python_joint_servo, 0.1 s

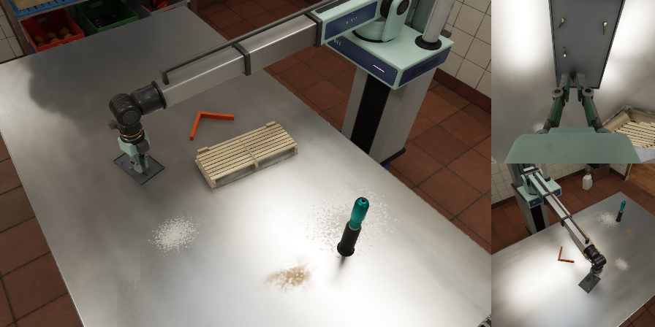R joints 3 86 241 241 0 -86 -110, 990 -45 38, 1 -1 -100, -95 -30 0, 12. Torso joints 605. Base. Camera 1202 821 987, -38 -54 -75, -82 58 0
arm.servo_j([0.049, 1.497, 0.241, 0.241, -0.001, -1.496, -1.923])
arm.gripper.move(0.012)
torso.move(0.605)
base.move(0.000, 0.000, 0.000)

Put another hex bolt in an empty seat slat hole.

arm.servo_j([0.049, 1.485, 0.242, 0.242, -0.001, -1.483, -1.916])
